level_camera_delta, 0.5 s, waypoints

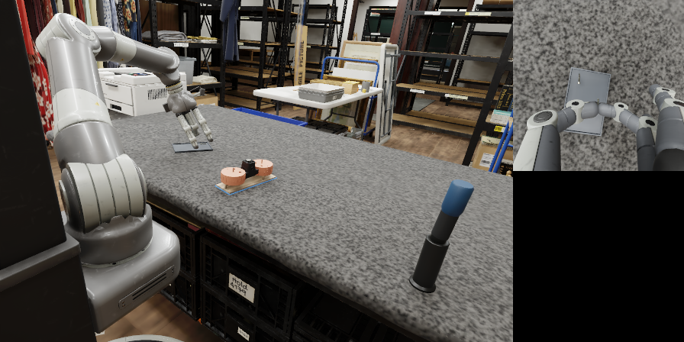R -218 363 1164, 34 93 12, 46 -5 -89, 0, tips 0 -11 158, 30 95 176, 0 8 160, -30 95 176. Base. Camera 427, 3 40 92, 100 -7 0

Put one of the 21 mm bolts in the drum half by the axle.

R600438414488547548500t500506496i500500500m500490494r500501500 B500500500
